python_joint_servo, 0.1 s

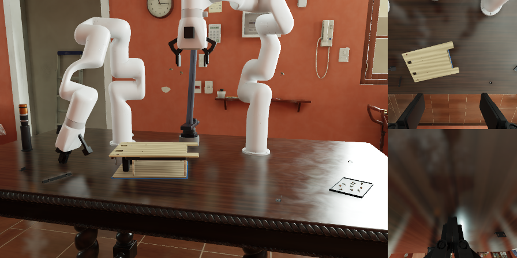R joints 27 11 -29 145 -37 34 -51, 427 -408 29, -6 -42 -91, 99 -14 0, 1. L joints 51 -16 -12 105 -3 90 -141, 378 103 397, 0 0 -100, 0 100 0, 89. Camera 1505 368 386, -96 -22 -19, -22 97 1
right.servo_j([0.465, 0.184, -0.501, 2.533, -0.649, 0.599, -0.890])
right.gripper.move(0.001)
left.servo_j([0.882, -0.276, -0.213, 1.833, -0.058, 1.579, -2.465])
left.gripper.move(0.089)

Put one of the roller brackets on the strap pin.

right.servo_j([0.466, 0.166, -0.500, 2.533, -0.648, 0.616, -0.895])
right.gripper.move(0.000)
